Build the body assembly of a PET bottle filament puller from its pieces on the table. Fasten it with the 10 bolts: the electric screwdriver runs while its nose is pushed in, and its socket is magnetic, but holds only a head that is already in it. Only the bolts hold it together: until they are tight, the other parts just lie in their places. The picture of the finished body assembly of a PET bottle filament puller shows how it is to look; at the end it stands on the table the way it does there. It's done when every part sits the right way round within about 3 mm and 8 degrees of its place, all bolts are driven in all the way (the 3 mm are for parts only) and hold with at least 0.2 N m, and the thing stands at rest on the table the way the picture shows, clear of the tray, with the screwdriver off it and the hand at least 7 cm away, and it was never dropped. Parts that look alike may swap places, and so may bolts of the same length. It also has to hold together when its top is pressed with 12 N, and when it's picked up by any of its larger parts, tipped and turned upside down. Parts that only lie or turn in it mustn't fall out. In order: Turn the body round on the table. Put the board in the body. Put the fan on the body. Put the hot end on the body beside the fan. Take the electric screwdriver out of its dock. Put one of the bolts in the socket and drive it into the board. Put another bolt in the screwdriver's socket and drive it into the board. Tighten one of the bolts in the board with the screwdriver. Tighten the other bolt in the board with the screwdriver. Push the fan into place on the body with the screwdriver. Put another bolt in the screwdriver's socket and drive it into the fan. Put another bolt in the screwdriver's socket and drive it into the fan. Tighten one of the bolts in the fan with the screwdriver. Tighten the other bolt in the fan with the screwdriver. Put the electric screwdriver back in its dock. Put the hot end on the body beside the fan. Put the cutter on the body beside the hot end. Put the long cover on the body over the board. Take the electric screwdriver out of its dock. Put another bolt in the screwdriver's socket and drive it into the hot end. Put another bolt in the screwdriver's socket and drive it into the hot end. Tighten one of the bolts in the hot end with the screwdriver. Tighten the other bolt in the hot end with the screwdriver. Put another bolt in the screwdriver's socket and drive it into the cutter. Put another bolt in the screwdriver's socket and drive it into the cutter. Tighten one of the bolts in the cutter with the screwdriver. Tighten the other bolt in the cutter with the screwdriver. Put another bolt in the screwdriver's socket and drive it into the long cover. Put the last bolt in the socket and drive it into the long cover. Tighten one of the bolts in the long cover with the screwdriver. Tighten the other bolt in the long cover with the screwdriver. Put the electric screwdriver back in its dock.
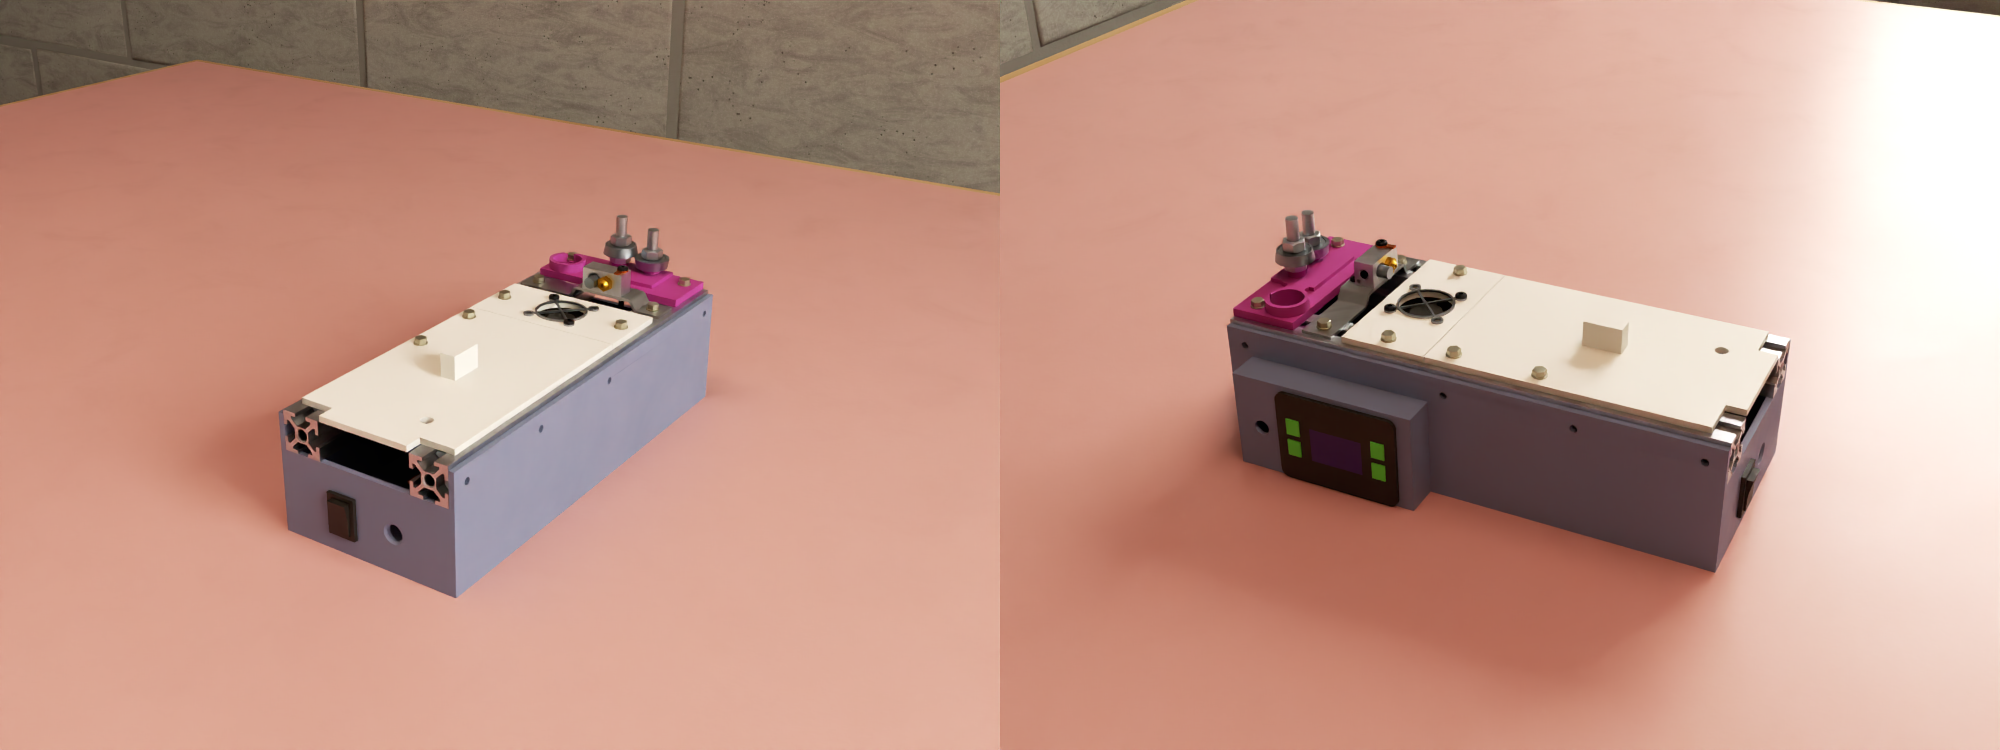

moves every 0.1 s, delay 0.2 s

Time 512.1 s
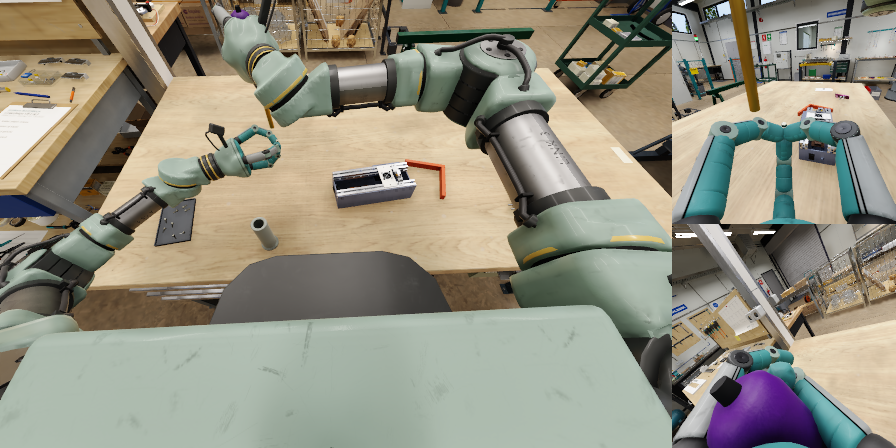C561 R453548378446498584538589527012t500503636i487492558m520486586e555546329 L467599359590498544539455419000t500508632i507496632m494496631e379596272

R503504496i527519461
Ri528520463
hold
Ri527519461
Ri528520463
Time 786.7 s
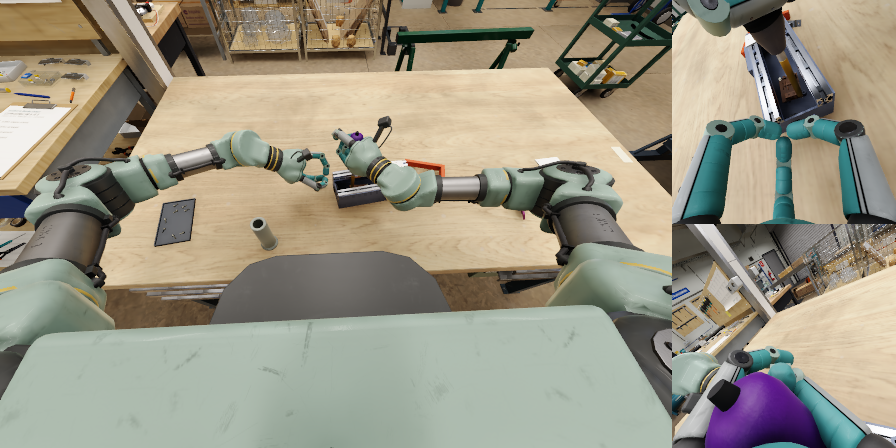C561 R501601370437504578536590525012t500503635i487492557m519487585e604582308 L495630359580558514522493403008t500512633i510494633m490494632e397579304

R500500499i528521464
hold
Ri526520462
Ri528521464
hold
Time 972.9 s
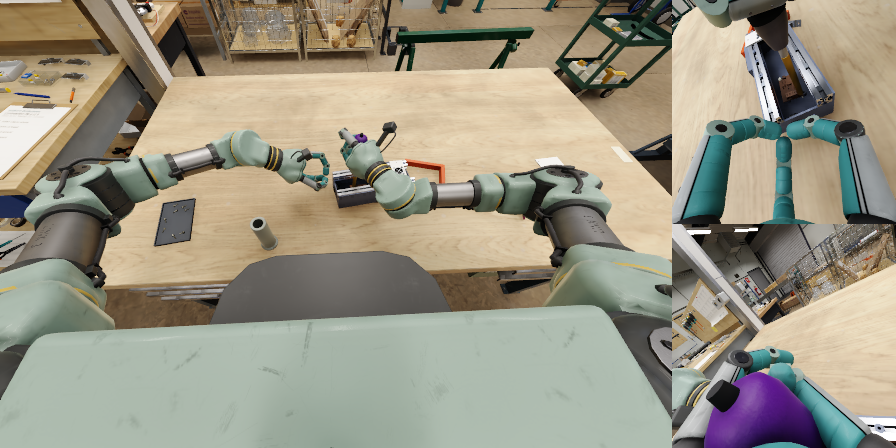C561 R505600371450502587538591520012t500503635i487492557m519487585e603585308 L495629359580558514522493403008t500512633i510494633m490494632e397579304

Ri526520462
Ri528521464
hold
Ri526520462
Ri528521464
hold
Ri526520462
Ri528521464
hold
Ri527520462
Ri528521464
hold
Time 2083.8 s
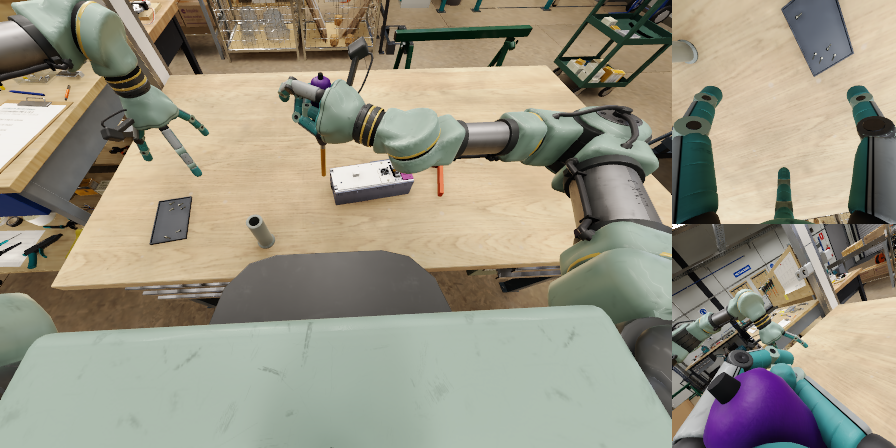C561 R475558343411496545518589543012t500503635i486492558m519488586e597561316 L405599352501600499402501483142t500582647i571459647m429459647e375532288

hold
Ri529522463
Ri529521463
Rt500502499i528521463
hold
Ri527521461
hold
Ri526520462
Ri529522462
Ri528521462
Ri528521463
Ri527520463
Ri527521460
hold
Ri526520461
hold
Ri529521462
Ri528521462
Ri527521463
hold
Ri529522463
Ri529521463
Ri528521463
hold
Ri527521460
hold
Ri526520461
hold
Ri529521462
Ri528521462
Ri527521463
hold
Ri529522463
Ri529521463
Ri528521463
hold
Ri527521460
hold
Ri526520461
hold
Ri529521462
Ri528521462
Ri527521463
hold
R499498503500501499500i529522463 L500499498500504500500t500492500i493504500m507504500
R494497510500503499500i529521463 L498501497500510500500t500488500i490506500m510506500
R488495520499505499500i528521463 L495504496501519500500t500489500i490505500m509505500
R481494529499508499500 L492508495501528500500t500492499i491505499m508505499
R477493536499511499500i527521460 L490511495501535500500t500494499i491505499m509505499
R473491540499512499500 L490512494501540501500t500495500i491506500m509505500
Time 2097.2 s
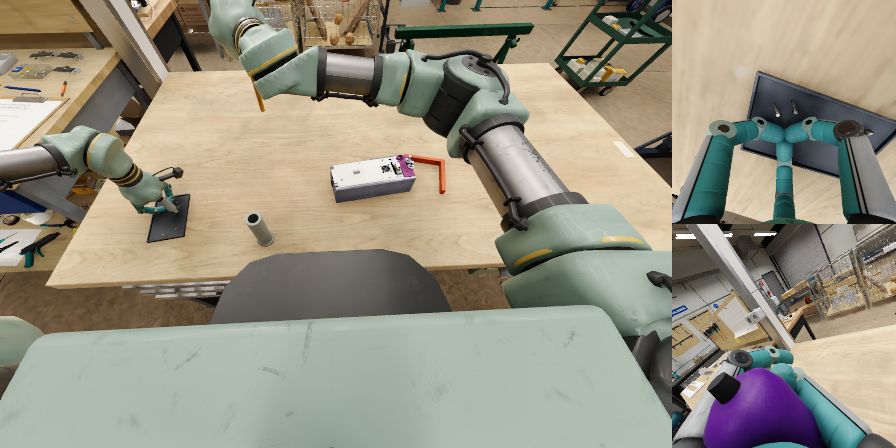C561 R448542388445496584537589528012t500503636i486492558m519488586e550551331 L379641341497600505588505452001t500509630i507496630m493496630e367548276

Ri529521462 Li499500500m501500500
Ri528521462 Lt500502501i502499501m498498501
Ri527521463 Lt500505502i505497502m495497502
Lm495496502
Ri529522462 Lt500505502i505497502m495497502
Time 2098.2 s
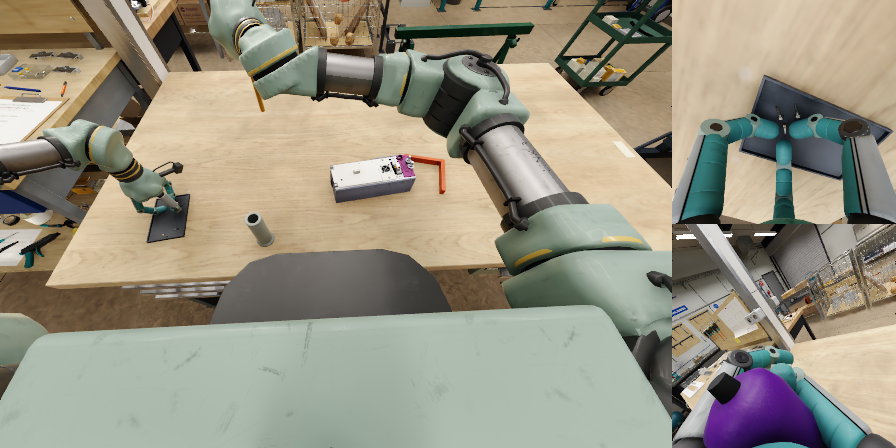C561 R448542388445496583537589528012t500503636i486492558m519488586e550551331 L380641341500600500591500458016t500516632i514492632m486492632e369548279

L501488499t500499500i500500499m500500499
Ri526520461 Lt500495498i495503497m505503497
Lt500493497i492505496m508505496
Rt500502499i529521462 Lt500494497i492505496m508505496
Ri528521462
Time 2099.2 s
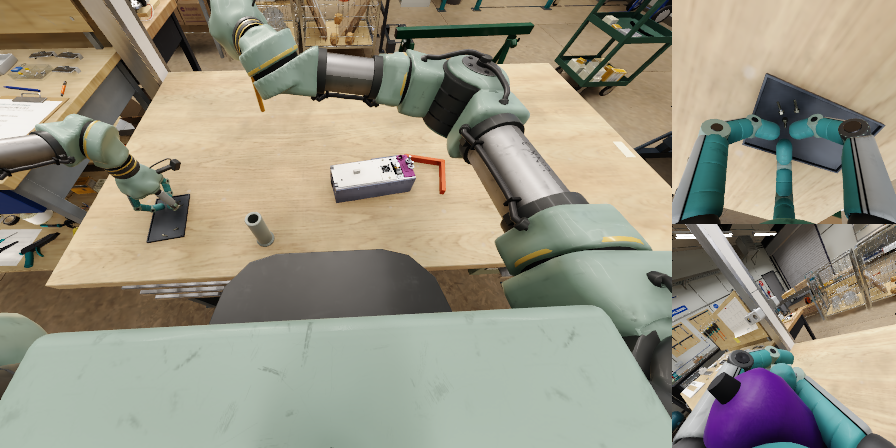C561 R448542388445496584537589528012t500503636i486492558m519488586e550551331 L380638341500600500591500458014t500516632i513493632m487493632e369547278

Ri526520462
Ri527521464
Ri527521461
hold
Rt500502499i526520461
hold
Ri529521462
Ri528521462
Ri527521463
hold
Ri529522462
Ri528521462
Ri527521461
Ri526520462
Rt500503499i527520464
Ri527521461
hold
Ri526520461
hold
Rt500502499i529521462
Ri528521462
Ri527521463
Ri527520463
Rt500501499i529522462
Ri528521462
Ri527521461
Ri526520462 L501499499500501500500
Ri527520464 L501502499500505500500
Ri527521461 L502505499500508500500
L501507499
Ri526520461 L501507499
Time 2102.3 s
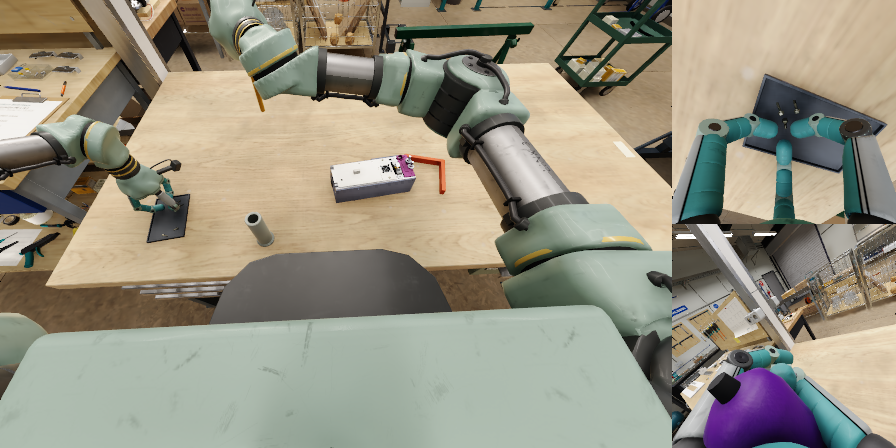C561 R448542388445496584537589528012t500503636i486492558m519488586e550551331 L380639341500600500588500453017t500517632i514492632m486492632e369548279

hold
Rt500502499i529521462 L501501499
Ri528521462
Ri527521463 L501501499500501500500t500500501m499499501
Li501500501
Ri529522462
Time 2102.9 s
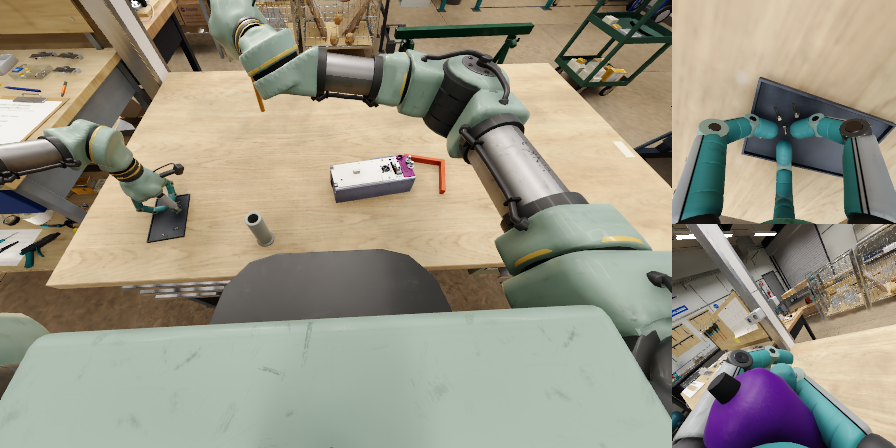C561 R448542388445496583537589528012t500503636i486492558m519488586e550551331 L380641342500600500587500451016t500516632i514492632m486492632e369549279

Ri528521462
Ri527521461
Ri526520462
Ri527520464
Ri527521461
Rt500503499 Li502500502m499498502
Ri526520461 Lt500499501i500501501m501499501
Lt500499500i499501500m501500500
Ri529521462 Lt500497499i496503498m504502498
Ri528521462 Lt500495497i493504496m507504496
Rt500502499i527521463
Ri527520463 Lm505503497
Ri529522462 Lt500498500i497502499m503502499
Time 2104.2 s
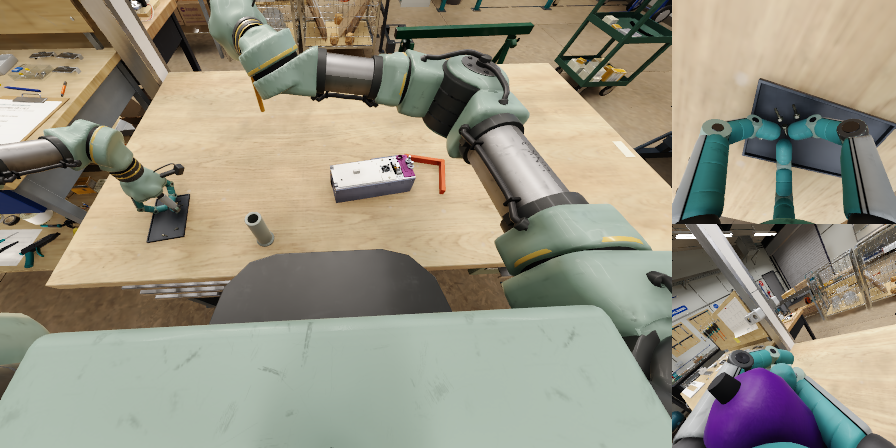C561 R448542388445496583537589528012t500503636i486492558m519488586e550551331 L380641342500600500587500450006t500512630i509495630m490495630e369549279

Ri528521462
Rt500501499i527521461
Ri526520462 Lt500500501i499500500m501500500
Ri527520464
Ri527521461 Lt500499501i499500500m501500500
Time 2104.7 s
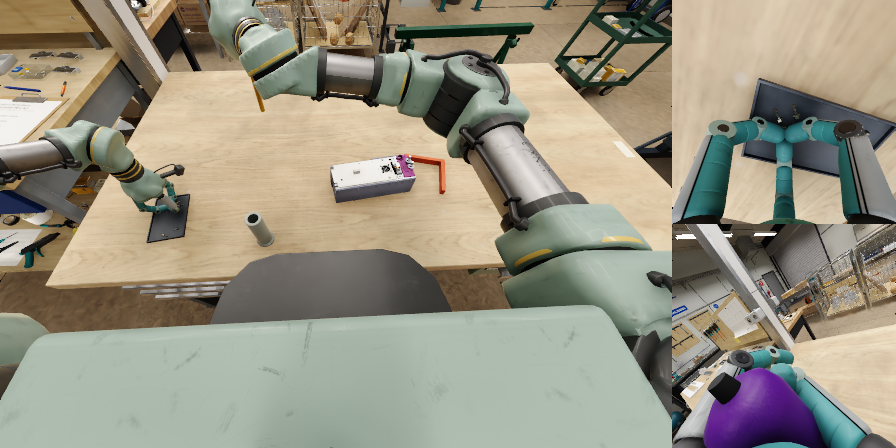C561 R448542388445496584537589528012t500503636i486492558m519488586e550551331 L380641341500600500587500450001t500509629i507496629m492496629e369549279

hold
Ri526520461
Li498501500
Ri529521462 Lm502501500
Rt500502499i528521462 Lt500499500
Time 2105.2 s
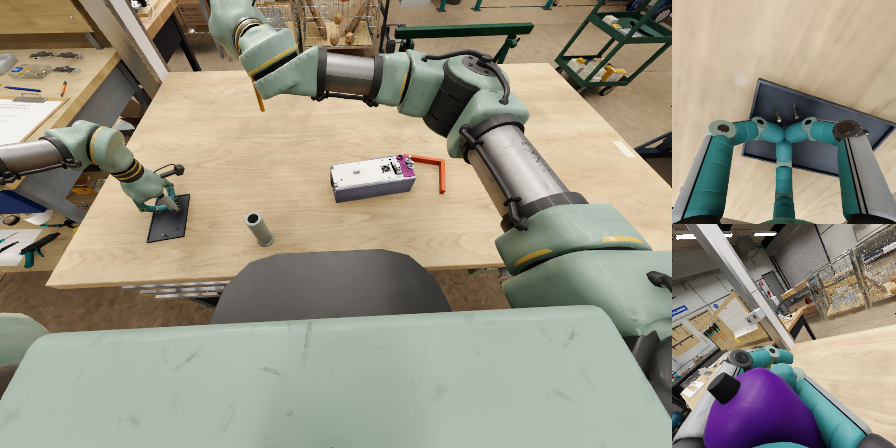C561 R448542388445496584537589528012t500503636i486492558m519488586e550551331 L380641341500600500587500450001t500509630i507496630m493496630e369549279

Ri527521463 Li498501499
Lt500498500
Ri529522462
Ri528521463
Ri527521461 Li497501498m502501499
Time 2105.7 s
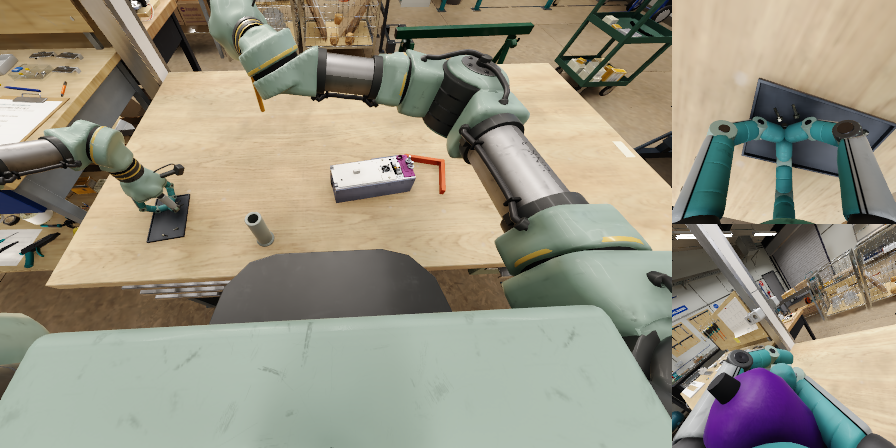C561 R448542388445496584537589528012t500503636i486492558m519488586e550551331 L380641342500600500587500450001t500509631i507496631m493496630e369549279

Ri526520462 Lt500498499i497502498
Ri527520464
Ri527521461
hold
Rt500503499i526520461
hold
Ri529521462
Ri528521462
Ri527521463 Lm502501500
Rt500502499i526520462
Ri529521462
Ri527521461
Ri526520461
Rt500501499i527521464 Li497501499
Ri527521460
hold
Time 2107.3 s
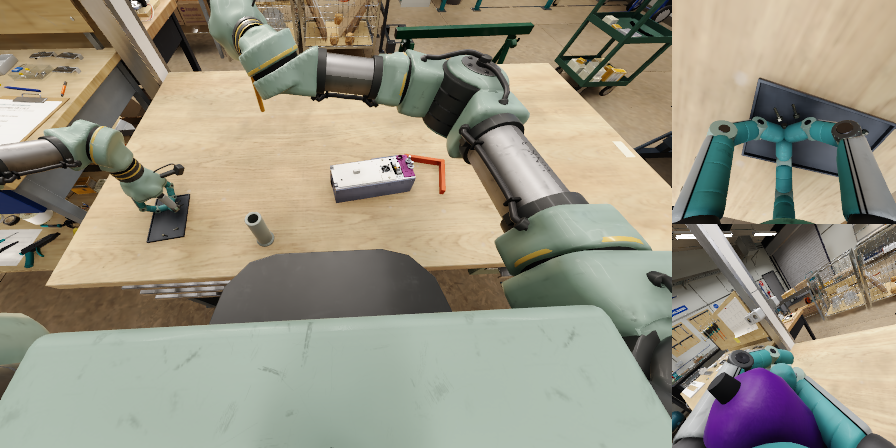C561 R448542388445496583537589528012t500503636i486492558m519488586e550551331 L380641342500600500587500450001t500509631i507496631m493496631e369549279

Ri529521463 L501495499t500497498
Ri528521464 L501488499
L503477499501500499500m503502498
Ri527521460 L506467500502500497500
Ri529521463 L518464502505500491500t500497498
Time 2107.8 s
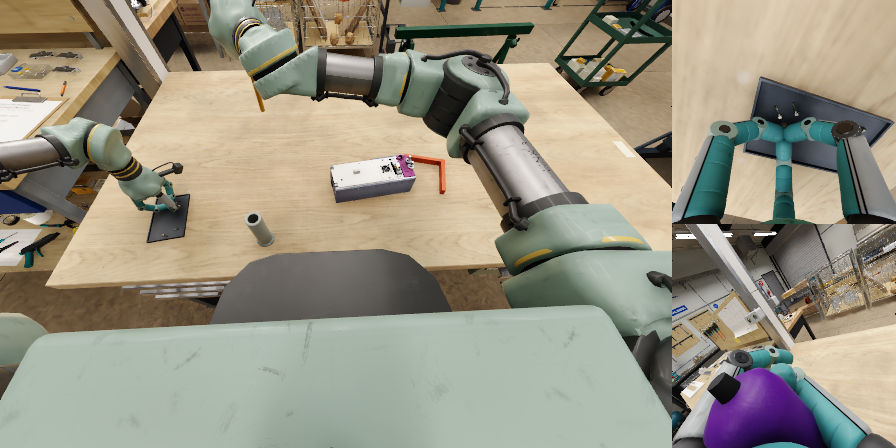C561 R448542388445497583537589528012t500503636i486492558m519488586e550551331 L380639341500600500587500450001t500508631i507496631m493496632e369548279

Rt500502499 L532466506509501483500
Ri528521464 L544471508512502477500
Ri527520463 L548473510514502473500
Ri529522463 L549475509515502472500
Ri528521463 L549476508515502472500
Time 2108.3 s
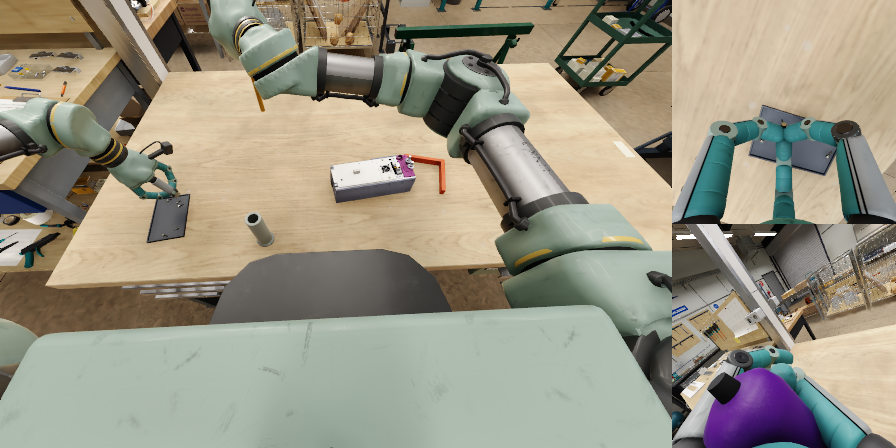C561 R448542388445496584537589528012t500503636i486492558m519488586e550551331 L395624345526595514584484448000t500508631i507496631m493496632e365546271

Ri527521461 L551476507516502472500
Ri526520461 L551475506516502472500
Ri527520464 L552474507516502472500t500498499
Ri527521460 L551474508516502472500i497502498e501517500
L552475510517501472500
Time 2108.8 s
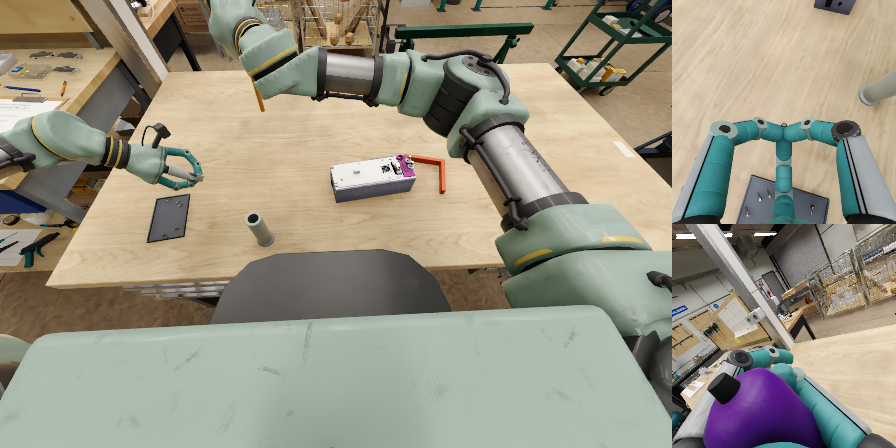C561 R448542388445496583537589528012t500503636i486492558m519488586e550551331 L416614349560573531572466440000t500508631i507496631m493496632e363551265

Rt500503499i529521463 L552475511517501472500
Ri528521464 L551477510516501473500
L549478509516501474500
Ri527521460 L548479508515500475500e515551510
Ri529521463 L548481508514500477500
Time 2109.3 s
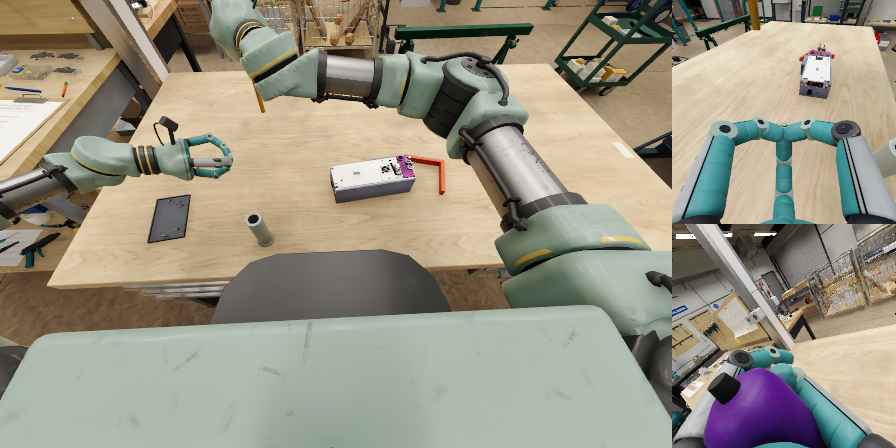C561 R448542388445496584537589528012t500503636i486492558m519488586e550552331 L442601355586528543552455427000t500508631i507496631m493496632e365565267

Rt500502499 L546483509511500481500e526563511
Ri528521463 L541487512507499488500i496502498m504502498e528551514
Ri527520463 L534492513504499494500t500497499i495503497m505503497
Rt500501499 L526495511t500496498i495503496m505503496e520522516
Ri529522463 L519498507i494503495m506504495
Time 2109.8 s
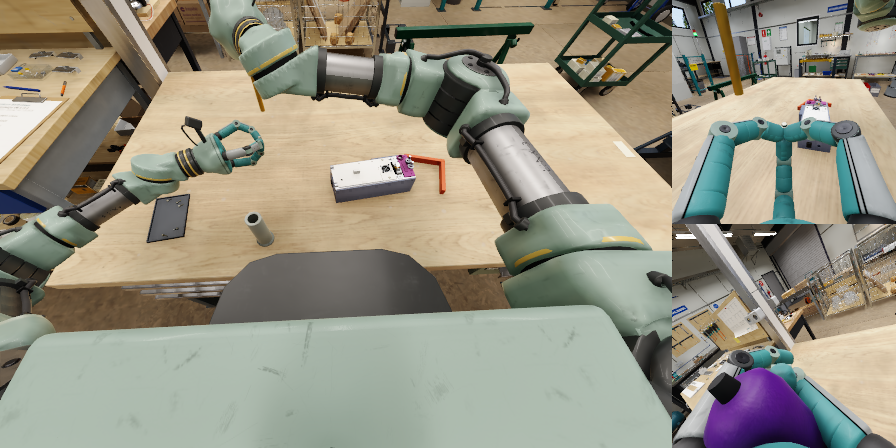C561 R448542388445496584537589528012t500503636i486492558m519488586e550551331 L460593360589500546541455420000t500508631i507496632m493496632e373585270

Ri528521463 L510499503t500497499i496502498m504502498
Ri527521461 L504498501
Ri526520461
Ri527521464 Lm504503497
Ri527521460 Lt500497498i496503497
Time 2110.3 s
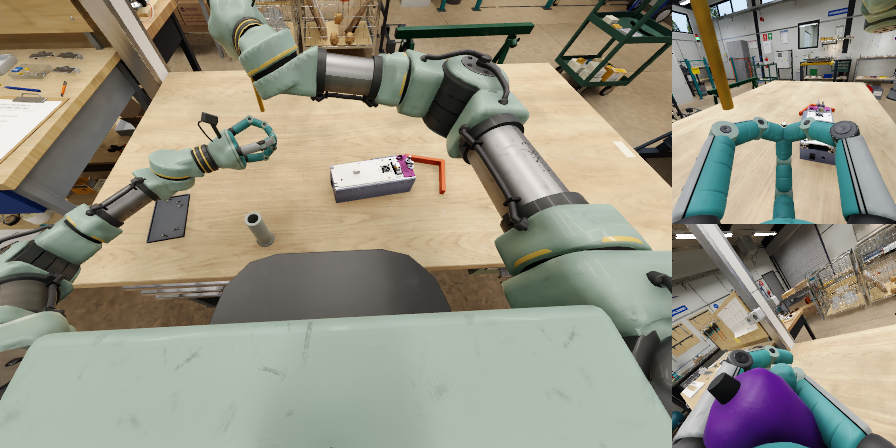C561 R448542388445496584537589528012t500503636i486492558m519488586e550551331 L465593363589498546540455420000t500508632i507496632m493496632e378590275

Ri529521463
Rt500502499i528521463
Ri527520463
Ri526520462
Ri529521463
Ri527521461
Ri526520461
Ri527521464
Ri527521460
Ri529521463
Rt500503499i528521463
Ri527520463
Ri526520462
Ri529521463
Ri527521461
Rt500502499i526520461
Ri527521464
Ri527521460
Rt500501499i529521463
Ri528521463
hold
Ri526520462
hold
Ri529521463
Ri527521461
Rt500502499i526520461
Ri527520464
Ri527521460
R504499493i529521463
R508501485499500499500i528521463
R512503477i527520463
R515503473499500499500i526520462
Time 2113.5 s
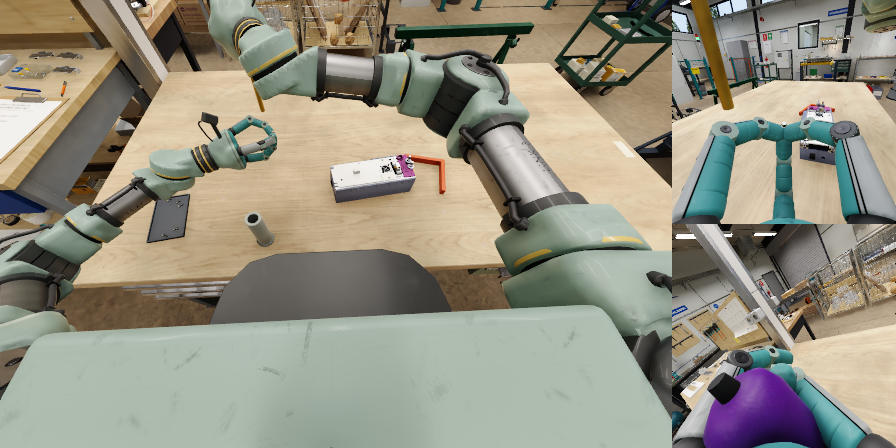C561 R448542388445496584537589528012t500503636i486492558m519488586e550551331 L465593363589498546540455420000t500508632i507496632m493496632e378590275

R514503474i529521463
R511502479499500499500i527521461
R507501487i526520461
R504499493t500503499i527521464
Ri527521460
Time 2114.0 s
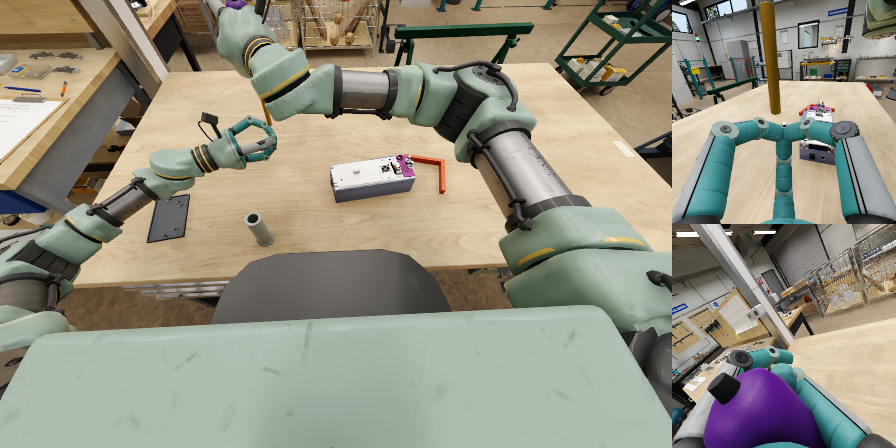C561 R453544378445498583538588528012t500503636i486492558m519488586e555554331 L465593363589498546540455420000t500508632i507496632m493496632e377590275

Ri529521463
Ri528521463
hold
Ri526520462
Rt500502499
Ri527520464
Ri527521461
Rt500501499i529521463
Ri528521463
Ri527520463
R501498499i526520462
Ri529521463
Ri527521461
Ri526520461
Ri527521464
Rt500502499i527521460
Ri529521463
Ri528521463
hold
Ri526520462
hold
Ri529521463
Ri527521461
Rt500503499i526520461
Ri527520464
Ri527521460
Ri529521463
Ri528521463
hold
Rt500502499i526520462
hold
Ri527520464
Rt500501499i527521461
Ri529521463
Ri528521463
Ri527520463
Ri526520462
Ri529521463
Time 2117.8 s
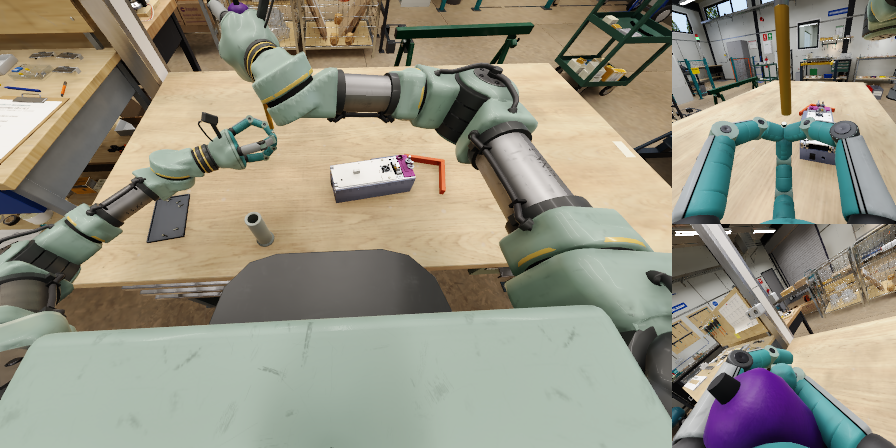C561 R454544376445498583538588527012t500503636i486492558m519488586e556555331 L465593363589498546540455420000t500508632i507496632m493496632e378590275

Rt500502499i527521461
Ri526520461
Ri527521464
Ri527521460
Ri529521463
Ri528521463
hold
Ri526520462
Rt500503499
Ri529521463
Ri527521461
Ri526520461
Ri527520464
Ri527521460
Rt500502499i529521463
Ri528521463
hold
Ri526520462
Rt500501499
Ri527520464
Ri527521461
Ri529521463
Ri528521463
Ri527520463
Ri526520462
Rt500502499i529521463
Ri527521461
Ri526520461
Ri527521464
Ri527521460
Ri529521463
Ri528521463
Rt500503499
Ri526520462
hold
Ri527520464
Ri527521461
Ri529521463
Ri528521463
Rt500502499i527520463
hold
Ri526520462
Rt500501499i529521463
Ri527521461
Ri526520461
Ri527521464
Ri527521460
Ri529521463
Rt500502499i528521463
hold
Ri526520462
hold
Ri529521463
Ri527521461
Ri526520461
Rt500503499i527520464
Ri527521460
Ri529521463
Ri528521463
hold
Ri526520462
hold
Rt500502499i527520464
Ri527521461
Ri529521463
Ri528521463
Rt500501499i527520463
hold
Ri526520462
Ri529521463
Ri527521461
Ri526520461
Rt500502499i527521464
Ri527521460
Ri529521463
Ri528521463
hold
Ri526520462
hold
Rt500503499i527520464
Ri527521461
Ri529521463
Ri528521463
Ri527520463
hold
Ri526520462
Ri529521463
Rt500502499i527521461
Ri526520461
Ri527521464
Rt500501499i527521460
Ri529521463
Ri528521463
hold
Ri526520462
Rt500502499
Ri527520464
Ri527521461
Ri529521463
Ri528521463
Ri527520463
Ri526520462
Rt500503499i529521463
Ri527521461
Ri526520461
Ri527520464
Ri527521460
Ri529521463
Ri528521463
hold
Rt500502499i526520462
hold
Ri527520464
Ri527521461
Rt500501499i529521463
Ri528521463
Ri527520463
hold
Ri526520462
Ri529521463
Rt500502499i527521461
Ri526520461
Ri527521464
Ri527521460
Ri529521463
Ri528521463
Rt500503499
Ri526520462
hold
Ri527520464
Ri527521461
Ri529521463
Ri528521463
Ri527520463
Rt500502499
Ri526520462
Ri529521463
Ri527521461
Rt500501499i529521463
Ri528521464
Ri527520463
Ri526520462
Ri527520464
Rt500502499i527521461
Ri529521463
Ri528521463
Ri527520463
hold
Ri526520462
Ri529521463
Rt500503499i527521461
Ri526520461
Rt500503498i527521464
Ri527521460
Ri529521463
Rt500502499i528521463
hold
Ri526520462
hold
Ri527520464
Ri527521461
Rt500501499i529521463
Ri528521463
Ri527520463
hold
Ri526520462
Rt500502499i529521463
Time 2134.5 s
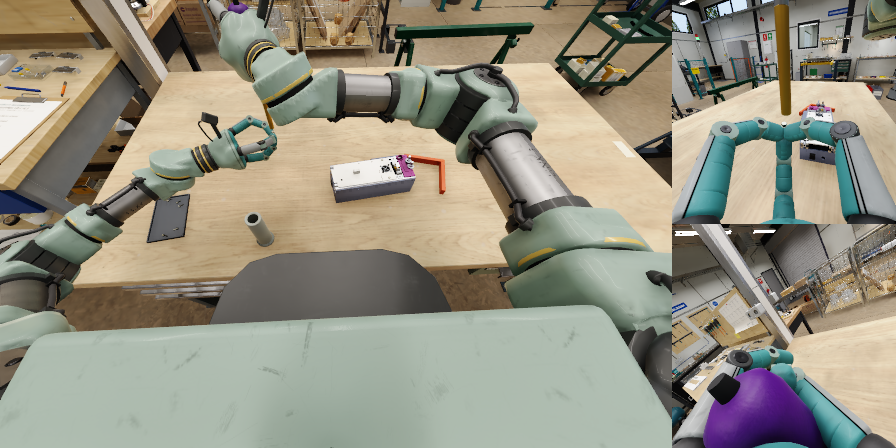C561 R454544376445498583538588527012t500503635i486492558m519488586e556555331 L465593363589498546540455420000t500508632i507496632m493496632e378590275

Ri527521461
Ri526520461
Ri527521464
Rt500503499i527521460
Ri529521463
Ri528521463
hold
Ri526520462
hold
Rt500502499i527520464
Ri527521461
Ri529521463
Ri528521463
Ri527520463
hold
Ri526520462
Ri529521463
Rt500501499i527521461
Ri529521463
Ri528521464
Ri527520464
Ri526520462
Rt500502499i527520464
Ri527521460
Ri529521463
Ri528521463
hold
Rt500503499i526520462
hold
Ri527520464
Ri527521461
Ri529521463
Rt500502499i528521463
Ri527520463
hold
Ri526520462
Ri529521463
Ri527521461
Ri529521463
Rt500501499i528521463
Ri527520463
hold
Ri526520462
Ri529521463
Rt500502499i527521461
Ri529521463
Ri528521464
Ri527520464
Ri526520462
Rt500503499i527520464
Ri527521460
Ri529521463
hold
Ri528521463
Rt500502499i527520463
hold
Ri526520462
Ri527520464
Ri527521461
Ri529521463
Ri528521463
Rt500501499i527520463
hold
Ri526520462
Ri529521463
Ri527521461
Ri529521463
Rt500502499i528521464
Ri527520464
Ri526520462
Ri527521464
Ri527521460
Rt500503499i529521463
hold
Ri528521463
Ri527520463
hold
Ri526520462
Rt500502499i527521464
Ri527521461
R501499499i529521463
R501503499i528521463
R501506499i527521463
R501505499i526520462 L501498499
Rt500501499
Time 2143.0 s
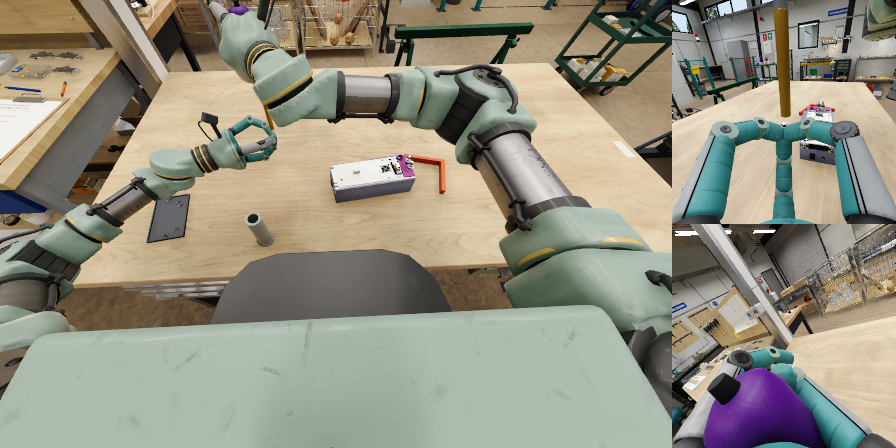C561 R454545376445498583538588527012t500503636i486492558m519488586e556555331 L465593363589498546540455420000t500508632i507496632m493496632e378590275

Ri527521464
Ri527521461
Ri529521463
Ri528521463
Rt500502499i527520463
hold
Ri526520462
Ri529521463
Ri527521461
Ri529521463
Rt500503499i528521464
Ri527520464
Ri526520462
Ri527521464
hold
Ri529522463
Ri528521463
Rt500502499
hold
R501498499i527521461
Ri529521463
Ri528521463
Ri527521463
Rt500501499i526520462
hold
Ri527521464
Ri527521461
Ri529521463
Rt500502499i528521463
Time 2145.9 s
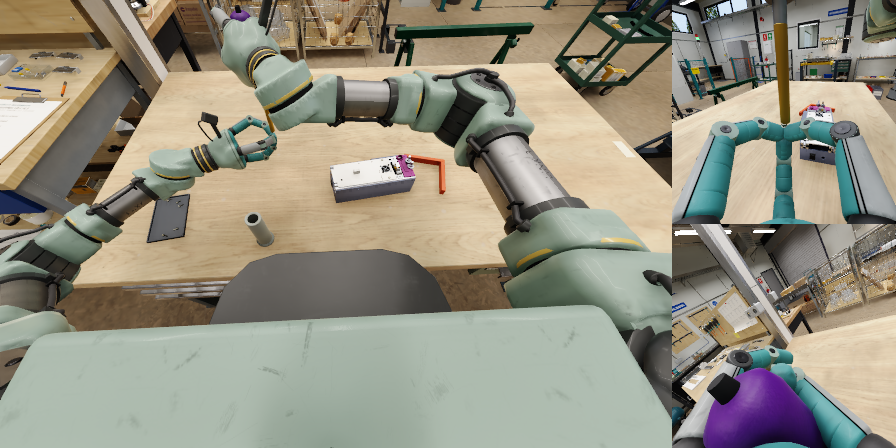C561 R454547377445498583538588527012t500503636i486492558m519488586e556556331 L465593363589498546540455420000t500508632i507496632m493496632e378590275

Ri527520463
hold
Ri526520462
Ri529521463
Rt500503499i527521461
Ri529521463
Ri528521463
Ri527520463
hold
Ri526520462
Ri527520464
Rt500502499i527521461
Ri529521463
R501499499i528521463
R501501500i527521463
R501503501i526520462
R501504501
R501505501i527521464
R501505501t500501499i527521461
Ri529521463 Li496503497m505503497
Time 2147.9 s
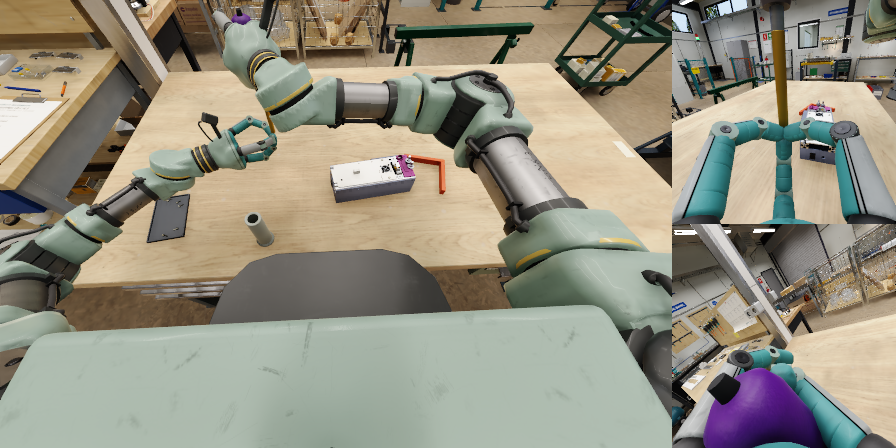C561 R453548377445498583538588527012t500503636i486492558m519488586e556557331 L465593363589498546540455420000t500508632i507496632m493496632e378590275

Ri528521463
Ri527521463
R501502499i526520462
Rt500502499
Ri527520464 Lt500497498
R502502499i527521461
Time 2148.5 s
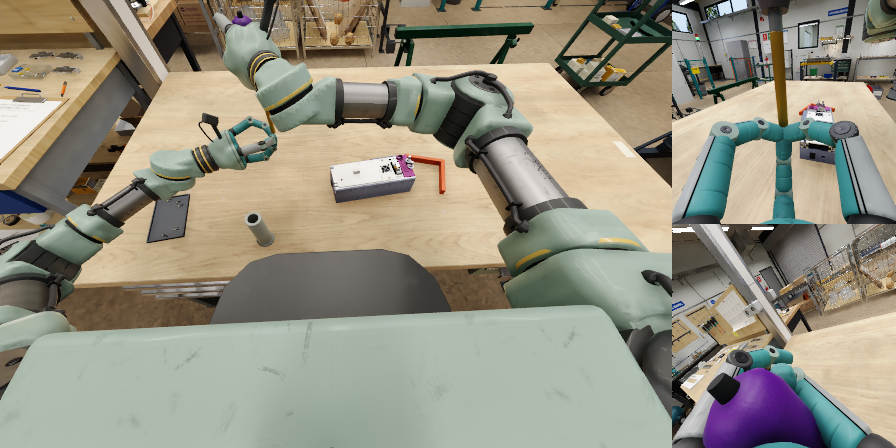C561 R453549378445499584539589526012t500503636i486492558m519488586e555557331 L465594363589498546540455420000t500507632i506496633m493495633e378590275

R502503499i529521463
Rt500503499i528521463
Ri527520463
R501502499
Ri526520462
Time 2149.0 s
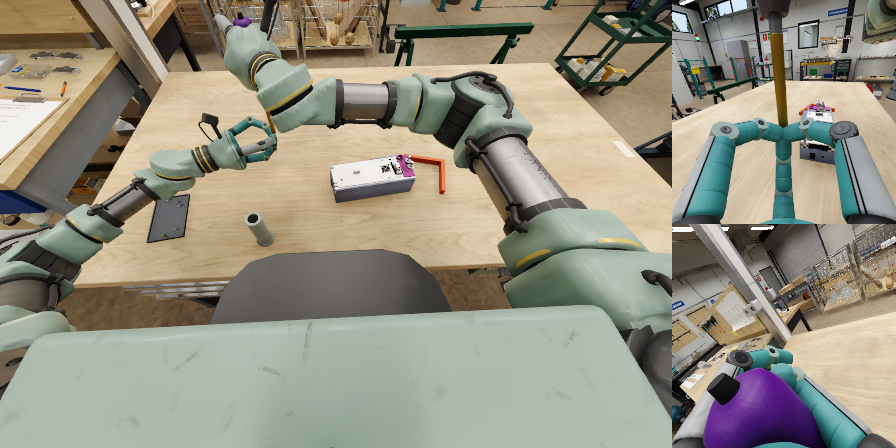C561 R453549378445499583539588526012t500503636i486492558m519488586e556557331 L465594363589498546540455420000t500507632i506495633m493495633e378590275

R501502499i527520464
Ri527521461
Ri529521463
Ri528521463 Li497505497
hold
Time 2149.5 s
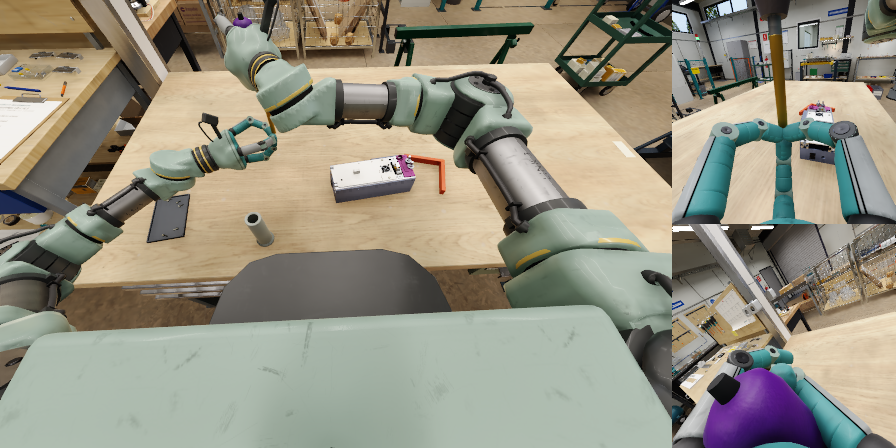C561 R453550378445500584539588526012t500503636i486492558m519488586e556557331 L465593363589498546540455420000t500507632i505495632m493495633e378590275

Ri526520462
Li498505497
Ri527520464
Ri527521461
Rt500502499i529521463
Ri528521463
hold
Ri526520462 Lm505502497
hold
Ri527520464
Ri527521461 Li498506497
Ri529521463
Ri528521463
hold
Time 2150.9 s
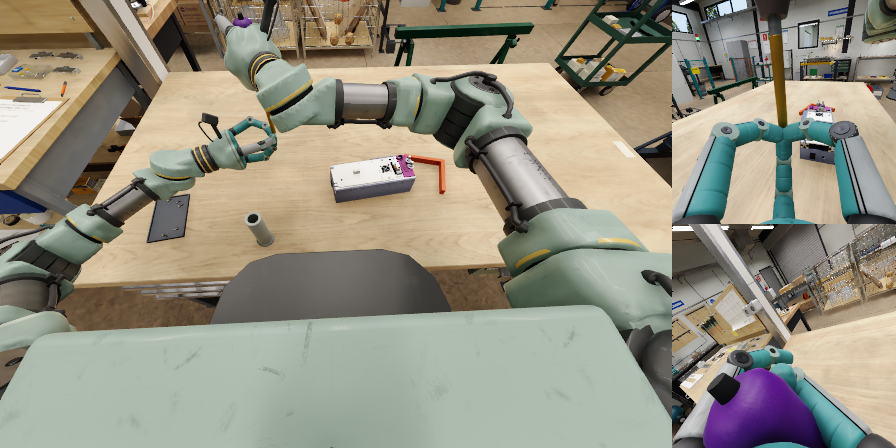C561 R453550378445500584539588526012t500503636i486492558m519488586e556557331 L465593363589498546540455420000t500507632i505495632m493496632e378590275

Ri526520462
R501500498
R501498498t500501499i527520464 Li499506497
R501497497i527521461
R502497497i529521463
Rt500502499i528521463
Ri527520463
hold
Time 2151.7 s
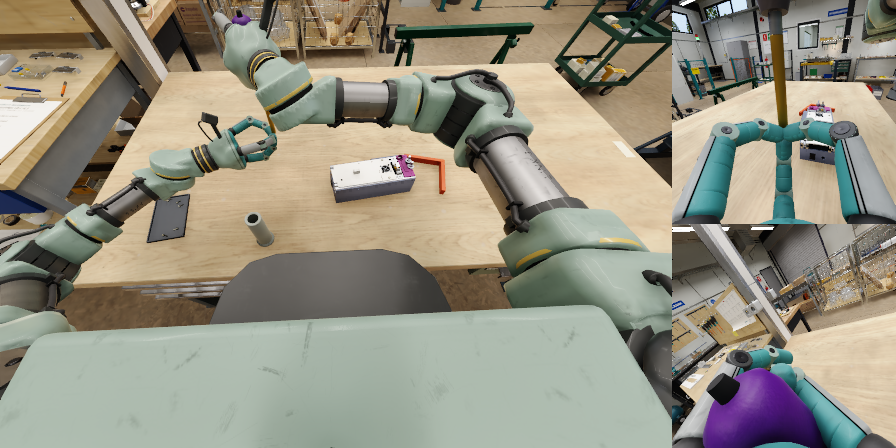C561 R453549378445499583539588526011t500502636i486492558m519488586e556557331 L465593363589498546540455420000t500507632i505495632m493496632e378590275

Ri526520462
Rt500503499i529521463
Ri527520461
Ri529521463
Ri528521463 Lt500496497
Ri527520463
hold
Ri526520462
Ri528520464
Ri527520461
Ri529521463
Ri528521463
Ri528520463
Ri526520462
hold
Ri528520464 Lm505501498
Rt500502499i527520461
Ri529521463 Lt500497498i499505498m504501499
Ri528521463 Lt500498498i500504498m503501499
Ri528520463 Li500503499m502501499
Ri526520462 Lt500499499
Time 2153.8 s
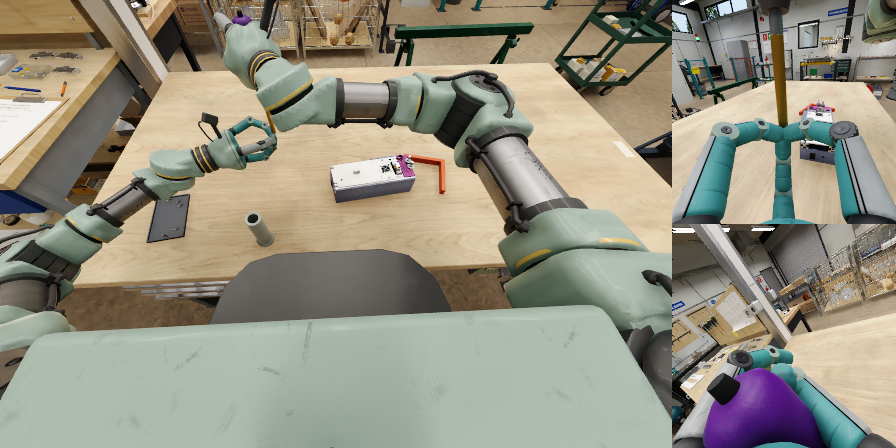C561 R453549378445499583539588527012t500503636i486492558m519488586e556557331 L465593363589498546540455420000t500507632i506495633m493495633e378590275

Lm501501499
Ri528520464
Ri527520461 Li500502499
Ri529521463
Ri528521463
Ri528520463
Ri526520462
R501499498t500501499
R501497498i528520464
R501494498i527520461
R501490498t500502499i529521463
R501487498i528521463
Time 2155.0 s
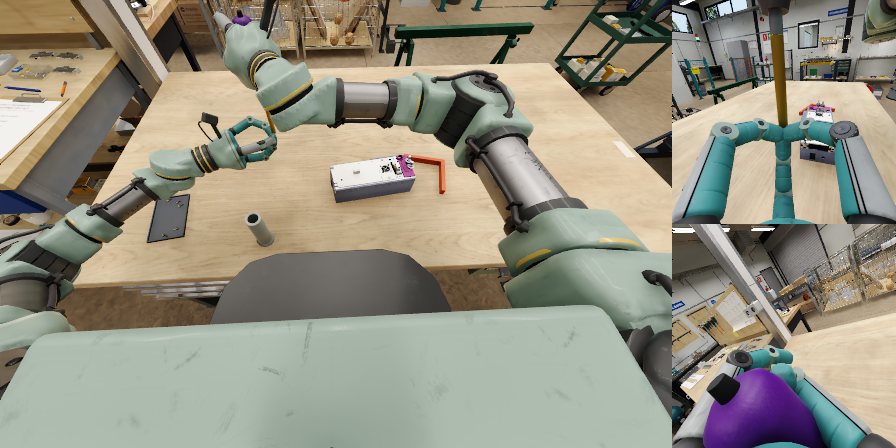C561 R453548378445499583539588527011t500502636i486492558m519488586e556557331 L465593363589498546540455420000t500507632i506495632m492495633e378590275

R501485498i528520463
R501486498i526520462 Li500502500m501502499
hold
R502494499t500503499i528520464
Ri527520461
